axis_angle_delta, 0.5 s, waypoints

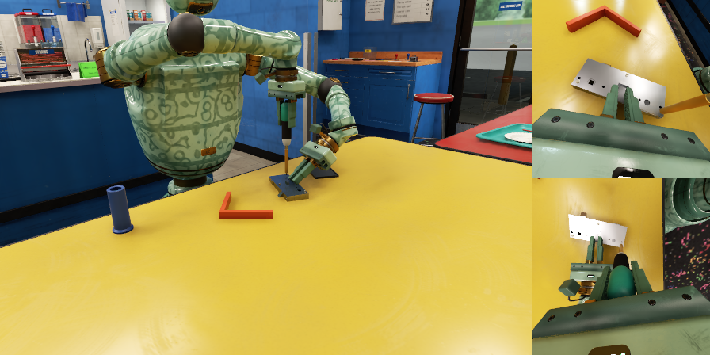R 420 118 182, 0 0 -100, -100 -1 0, 34. L 490 85 31, -20 -77 -61, -97 25 0, 12. Base. Camera 1215 -626 411, -72 60 -35, 65 76 -3

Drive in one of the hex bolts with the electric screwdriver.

right position: 0.1 0.1 -0.5; rotation: -0.52 -0.85 0.00 0.5; gripper: 2.5
left position: 0.0 0.0 -0.2; rotation: 1.00 0.02 -0.02 0.3
